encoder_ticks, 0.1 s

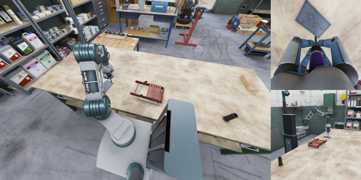R joints 24 45 32 95 -2 52 41, 372 -459 127, 2 -1 -100, -32 -95 0, 21, tips 0 -20 156, 20 0 156, 0 20 156, -20 0 155. Torso joints 576. Base. Head -75 54. Camera -41 92 779, 15 -57 -81, -97 -26 0
2320,2558,2409,3130,2027,2642,2519,21,0,-20,156,20,0,156,0,20,156,-20,0,155,576,0,0,2048,1194,2662

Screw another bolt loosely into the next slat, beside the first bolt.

2324,2560,2407,3129,2027,2645,2514,7,1,3,143,-20,-6,127,5,-15,132,16,-5,128,576,0,0,2048,1195,2662
